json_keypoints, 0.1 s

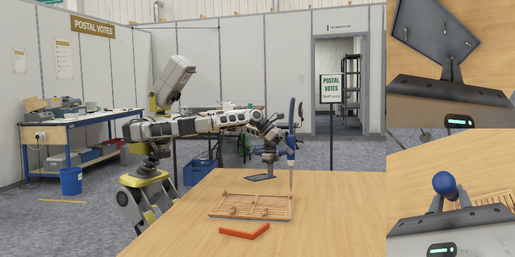R 708 33 220, 69 21 -70, 29 -96 0, 33. L 456 393 15, 0 0 -100, 3 100 0, 2. Base. Camera 1326 -1593 529, -56 82 -12, 83 56 -4
{"right": {"points": [625.2, 8.2, 303.9, 700.1, 58.4, 220.4, 715.3, 7.8, 220.2]}, "left": {"points": [455.6, 392.9, 135.2, 456.0, 404.0, 15.2, 455.3, 381.6, 15.2]}, "base": [0.0, 0.0, 0.000]}

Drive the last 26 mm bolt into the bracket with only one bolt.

{"right": {"points": [625.1, 8.3, 301.7, 701.5, 54.0, 218.3, 713.9, 12.3, 218.2]}, "left": {"points": [456.8, 392.9, 142.2, 457.4, 405.2, 22.2, 456.6, 380.3, 22.2]}, "base": [-0.1, 0.0, 0.000]}
